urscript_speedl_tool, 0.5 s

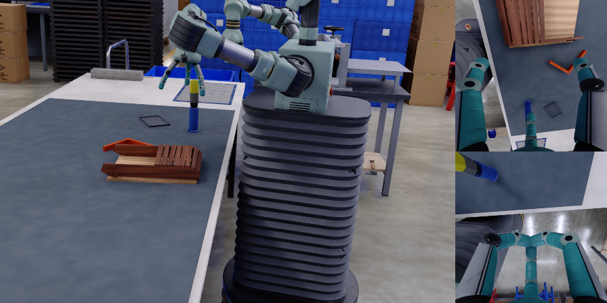R 33 381 2247, 0 100 0, 62 0 78, 0, tips 0 -6 132, 5 2 132, -6 4 132. L -135 393 1797, -11 99 1, -90 -9 -43, 142, tips 0 82 147, 71 -41 147, -71 -41 146. Base. Camera 652, 2 33 94, 100 -5 0

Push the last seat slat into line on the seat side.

speedl(in_tool([0.000, 0.000, 0.000, 0.00, 0.00, 0.00]), a=5) # right
rq_move(255) # right
set_thumb([0.000, 0.000, 0.000]) # right
set_index([0.000, 0.000, 0.000]) # right
set_middle([0.000, 0.000, 0.000]) # right
speedl(in_tool([0.025, -0.007, 0.155, -0.01, 0.00, -0.05]), a=5) # left
rq_move(0) # left
set_thumb([0.000, 0.000, 0.000]) # left
set_index([0.000, 0.000, 0.000]) # left
set_middle([0.000, 0.000, 0.000]) # left
set_base([0.000, 0.000, 0.000])
